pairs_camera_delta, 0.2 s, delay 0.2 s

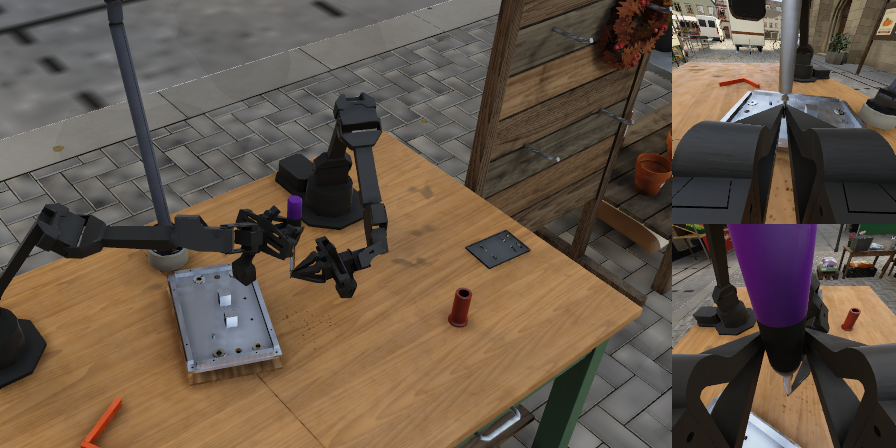R -89 7 1814, 61 -11 78, 73 47 -50, 31. L -91 113 1903, -92 28 -26, -38 -60 70, 2. Camera 2194, 7 -78 -63

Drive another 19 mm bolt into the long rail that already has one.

R: position x=+0 y=-1 z=+0 rotation rx=+0.2 ry=+0.0 rz=+0.0 grip=-10 | L: position x=+0 y=-4 z=-2 rotation rx=+0.1 ry=-0.1 rz=+0.0 grip=-2
